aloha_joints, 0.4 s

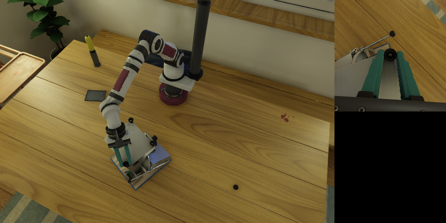R joints 5 34 82 11 55 105, 543 27 210, 35 29 -89, 64 -77 0, 23. Camera 768 315 1054, -51 -23 -83, -41 91 -1
[0.095, 0.595, 1.427, 0.197, 0.955, 1.828, 0.28]

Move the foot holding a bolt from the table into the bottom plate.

[0.095, 0.595, 1.427, 0.197, 0.955, 1.828, 0.21]
